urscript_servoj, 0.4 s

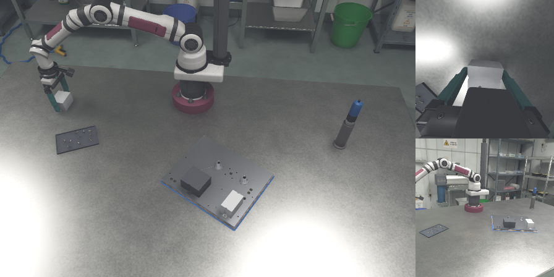R joints 81 63 63 -17 64 -2, 83 -519 18, 0 0 -100, -100 10 0, 79. Camera 1034 167 965, -65 -7 -76, -10 99 0
servoj([1.4109, 1.0973, 1.0942, -0.2976, 1.1171, -0.0434])
rq_move(2)

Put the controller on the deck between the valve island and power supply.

servoj([1.4074, 1.0926, 1.1008, -0.3045, 1.1106, -0.0323])
rq_move(124)
